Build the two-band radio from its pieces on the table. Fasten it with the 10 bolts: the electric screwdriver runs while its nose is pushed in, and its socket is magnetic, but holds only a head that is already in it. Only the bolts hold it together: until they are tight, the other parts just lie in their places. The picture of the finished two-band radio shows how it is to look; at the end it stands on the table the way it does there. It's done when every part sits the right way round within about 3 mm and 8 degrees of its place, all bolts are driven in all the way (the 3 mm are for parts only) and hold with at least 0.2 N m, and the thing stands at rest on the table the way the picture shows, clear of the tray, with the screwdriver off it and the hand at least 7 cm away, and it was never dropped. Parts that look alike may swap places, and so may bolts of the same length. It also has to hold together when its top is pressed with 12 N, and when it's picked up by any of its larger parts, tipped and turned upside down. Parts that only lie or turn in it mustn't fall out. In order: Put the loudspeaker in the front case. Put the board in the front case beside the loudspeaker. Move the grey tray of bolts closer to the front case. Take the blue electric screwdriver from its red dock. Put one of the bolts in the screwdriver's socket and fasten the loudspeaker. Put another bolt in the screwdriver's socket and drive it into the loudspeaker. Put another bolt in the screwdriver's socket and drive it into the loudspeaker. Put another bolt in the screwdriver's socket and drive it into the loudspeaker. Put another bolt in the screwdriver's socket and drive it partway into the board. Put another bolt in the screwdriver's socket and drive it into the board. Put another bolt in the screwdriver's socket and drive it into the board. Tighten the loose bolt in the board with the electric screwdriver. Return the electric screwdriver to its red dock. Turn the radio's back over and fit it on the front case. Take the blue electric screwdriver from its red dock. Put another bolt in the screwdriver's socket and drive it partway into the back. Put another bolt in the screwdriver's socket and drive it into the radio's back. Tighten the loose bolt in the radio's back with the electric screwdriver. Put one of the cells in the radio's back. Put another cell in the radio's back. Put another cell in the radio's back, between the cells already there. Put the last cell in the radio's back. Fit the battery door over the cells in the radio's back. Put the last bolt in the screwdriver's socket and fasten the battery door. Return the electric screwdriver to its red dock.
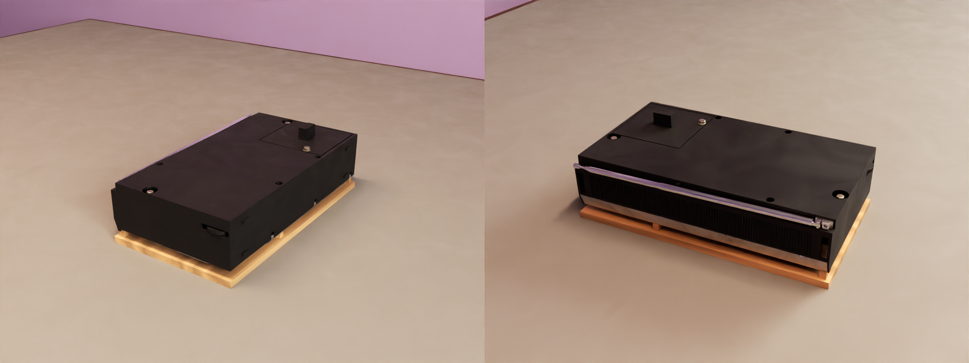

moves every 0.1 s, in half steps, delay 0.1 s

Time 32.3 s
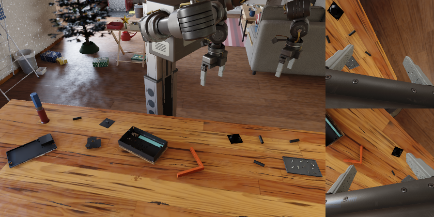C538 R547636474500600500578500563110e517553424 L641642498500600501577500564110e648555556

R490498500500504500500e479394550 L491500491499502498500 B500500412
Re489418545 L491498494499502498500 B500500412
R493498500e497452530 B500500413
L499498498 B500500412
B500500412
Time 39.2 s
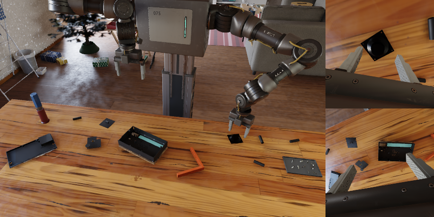C538 R458636486500600500596500471110e399553490 L590711466500600500579500439072e639602467

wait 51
L500500500500502500500
L500500500500508500500
L498500501500518500500
L498500501500536500500
L498498501500556500500
L500498500500572500500
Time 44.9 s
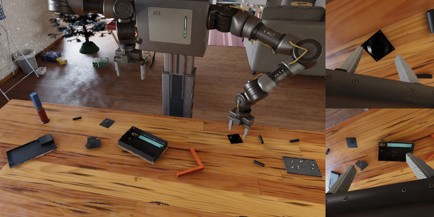C538 R458636486500600500596500471110e399553490 L590711467500600500562500422072e639602467

L500498500500580500500
L500500500500584500500
L497500500500584500500
L499500498500586500500
L500500500500586500500
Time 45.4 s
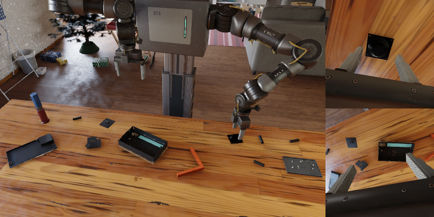C538 R458636486500600500596500471110e399553490 L590711466500600501496501400072e639602467

L500500500500582500500
L500500500498576501500
L500498500498562501500
L500498500500542500500
L500500500500522500500
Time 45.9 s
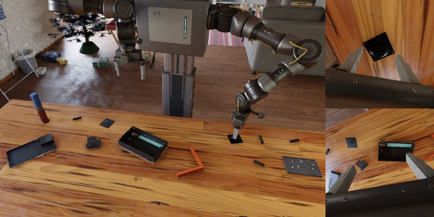C538 R458636486500600500596500471110e399553490 L590711466500600500443500418072e639602467

hold
hold
hold
hold
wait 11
L500500500500508500500
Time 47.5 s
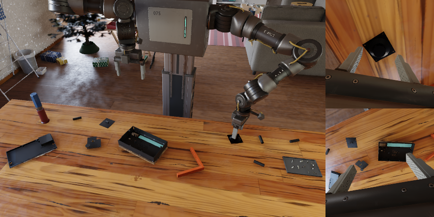C538 R458636486500600500596500471110e399553490 L590711466500600500438500421072e639602467

L500500500500516500500
L498500501500532500500
L498502501500546500495
L498504501500560500500
L500506503500568500489
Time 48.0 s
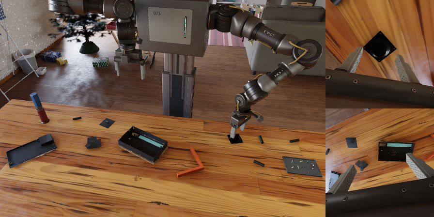C538 R458636486500600500596500471110e399553490 L590711466500600500421500439072e639603467

L500504503500570500500e494498492
L498504501500570500495
L497504500500570500500
L497504500500570500500
L498504501500570500500
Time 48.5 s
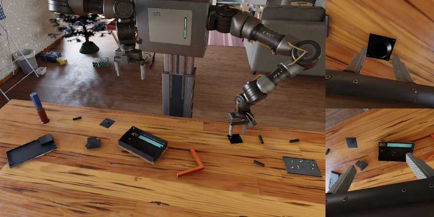C538 R458636486500600500596500471110e399553491 L590713467500600501400500495056e638603466

L500506503500568500500
L500514503500552500500
L498524501500534500500
L498526501500516500500
L498524501500506500460
